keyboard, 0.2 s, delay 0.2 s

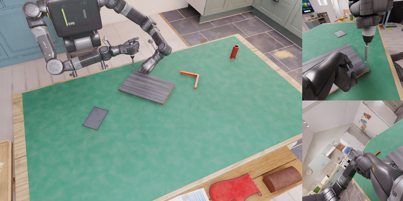R -83 823 1205, 61 -7 79, 79 -10 -61, 0, tips 65 95 80, 22 43 74, 5 41 73, -12 38 71, -29 44 73. L -59 1021 1137, -40 87 28, 59 2 81, 4, tips 18 -33 106, 18 -61 107, 6 -43 74, -10 -40 66, -21 -39 59. Base. Camera 1826, 0 76 65, 100 -1 0

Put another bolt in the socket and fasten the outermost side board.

R> d1 f2
